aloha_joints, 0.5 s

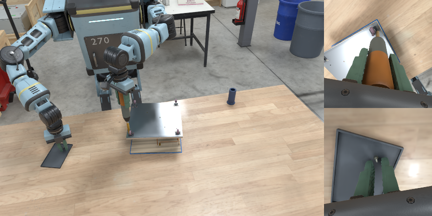R joints 96 38 -121 78 -89 53 -149, 506 -293 15, 0 0 -100, -20 98 0, 13. L joints 112 5 -98 57 -81 87 -2, 580 31 288, 1 0 -100, -80 -60 -1, 34. Torso joints 486. Base. Camera 1445 56 927, -77 12 -62, 18 98 -4
[1.953, 0.091, -1.705, 0.997, -1.413, 1.526, -0.033, 0.31, 1.678, 0.655, -2.115, 1.354, -1.559, 0.921, -2.608, 0.12, 0.486, 0.000, 0.000, 0.000]

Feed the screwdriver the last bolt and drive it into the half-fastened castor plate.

[1.997, 0.082, -1.681, 0.969, -1.388, 1.578, -0.049, 0.01, 1.673, 0.655, -2.115, 1.350, -1.560, 0.917, -2.611, 0.00, 0.486, 0.000, 0.000, 0.000]
